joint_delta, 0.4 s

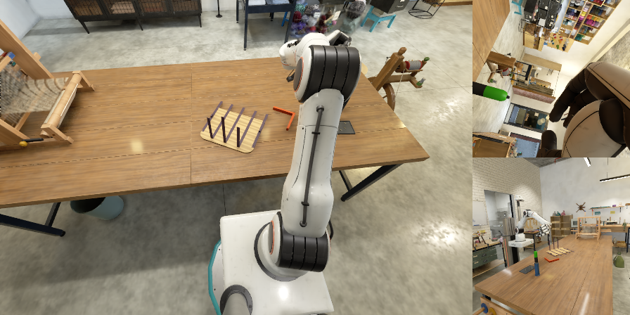R joints 13 40 80 -117 71 28, 721 -417 328, -33 -90 -30, 91 -39 16, 6, tips 25 47 154, 25 87 157, 9 62 105, -14 57 94, -30 55 84. Torso joints 497. Base. Camera 11 149 789, 53 -6 -85, -12 -99 0

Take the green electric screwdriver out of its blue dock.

R500500500501500499499t500500500i500500500m500500500r500500500l500500500 B517390500
